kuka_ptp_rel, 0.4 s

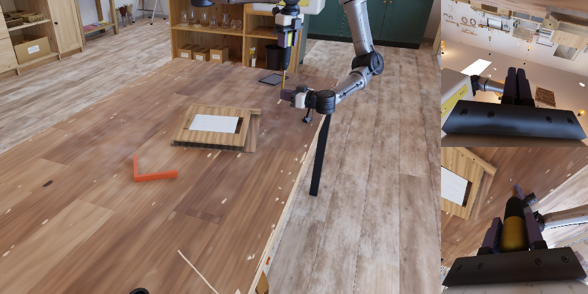R joints 84 5 -90 108 -95 92 47, 374 85 307, -1 -1 -100, -82 58 1, 36. L joints 9 26 -30 87 115 -79 83, 374 93 102, -25 -97 -6, 97 -25 0, 2. Torso joints 418. Base. Camera 1707 355 650, -80 -32 -51, -37 93 0

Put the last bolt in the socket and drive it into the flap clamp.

R: PTP_REL {A1 0.91, A2 0.11, A3 -0.95, A4 0.31, A5 0.41, A6 -1.26, A7 -33.80}
R: GRIP(0.3)
L: PTP_REL {A1 0.26, A2 -0.13, A3 -0.11, A4 -0.39, A5 0.12, A6 -0.53, A7 -0.45}
L: GRIP(0.0)
